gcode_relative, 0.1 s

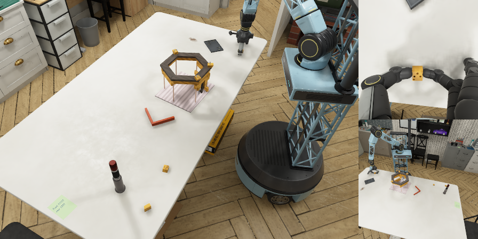R 369 -473 4, 0 -5 -100, -15 -99 5, 21, tips 0 -25 157, 30 111 167, 0 19 160, -30 112 167. Base. Camera 581 1306 1154, 9 -67 -73, -99 -13 0

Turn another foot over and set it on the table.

G91 G1 X-0.5 Y-0.2 Z2.9 A0.0 B0.0 C0.0 S5.7
